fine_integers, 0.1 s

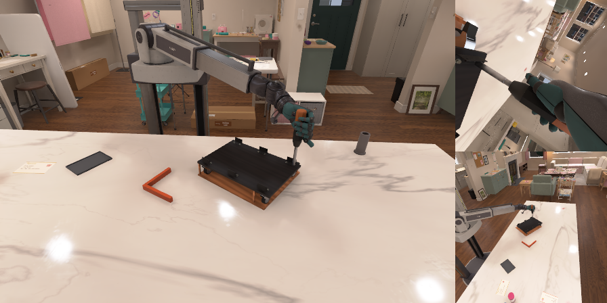R 706 653 202, 94 -22 -27, 21 97 -9, 0, tips 65 96 78, 21 44 86, 5 35 80, -11 32 75, -28 39 72. Base. Camera 1412 492 573, -85 -8 -52, -8 100 -1
70560,65317,20156,1326,18494,-2242,0,6524,9628,7833,2124,4355,8610,473,3470,8008,-1088,3154,7532,-2780,3899,7178,0,0,0

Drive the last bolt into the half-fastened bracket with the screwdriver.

70642,65279,19845,1294,18469,-2263,0,6423,9548,7982,2132,4168,7958,486,3436,7370,-1085,3137,7029,-2780,3858,6931,-2,-19,0
